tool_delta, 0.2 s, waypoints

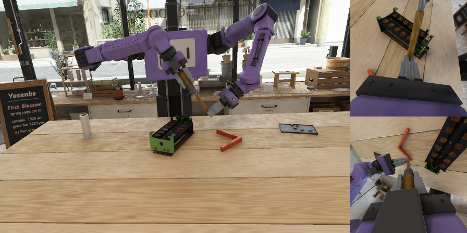R 38 215 966, 51 86 6, -86 51 0, 30. L 132 355 976, -77 64 -1, -5 -4 100, 3. Base. Camera 475, -2 35 94, 100 6 0

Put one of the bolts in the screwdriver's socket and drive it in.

R500500500500500500470 L500500501500500500514 B500500500
